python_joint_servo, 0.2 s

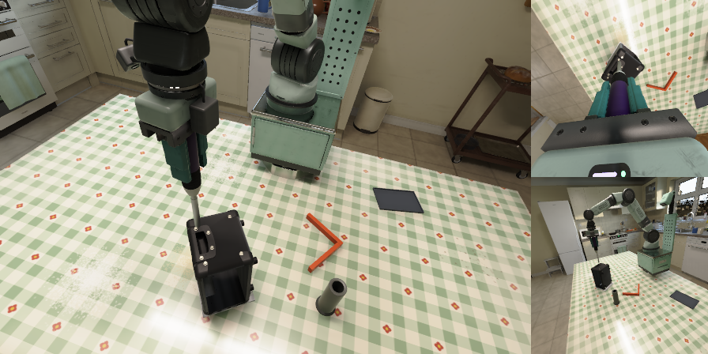R joints 18 27 15 86 -7 67 -83, 508 -93 377, 1 0 -100, -99 14 -1, 30. Camera 764 76 651, -70 -14 -70, -28 95 9
arm.servo_j([0.306, 0.474, 0.260, 1.502, -0.126, 1.178, -1.455])
arm.gripper.move(0.030)

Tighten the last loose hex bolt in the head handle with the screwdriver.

arm.servo_j([0.315, 0.485, 0.257, 1.516, -0.128, 1.153, -1.463])
arm.gripper.move(0.000)
